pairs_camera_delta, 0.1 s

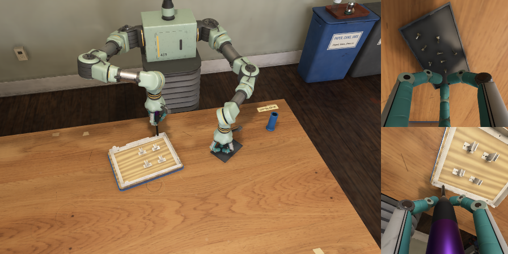R -167 -34 1419, -5 69 72, -96 16 -22, 24, tips 0 -22 144, 17 9 144, -17 9 144. L 152 112 1457, -2 68 73, 81 43 -39, 12, tips 0 14 133, 12 -6 133, -12 -7 132. Base. Camera 1165, 2 -68 -73

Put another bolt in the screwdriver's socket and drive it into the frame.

R: position x=-1 y=+7 z=+8 grip=-14 thumb thumb_x=+2 thumb_y=+25 thumb_z=-14 index index_x=-31 index_y=-21 index_z=-27 middle middle_x=+23 middle_y=-15 middle_z=-16 | L: position x=+0 y=+0 z=+0 grip=-1 thumb thumb_x=+0 thumb_y=+0 thumb_z=+0 index index_x=+0 index_y=+0 index_z=+0 middle middle_x=+0 middle_y=+0 middle_z=+0 | base forward=+0 left=+0 turn_left=+0.0
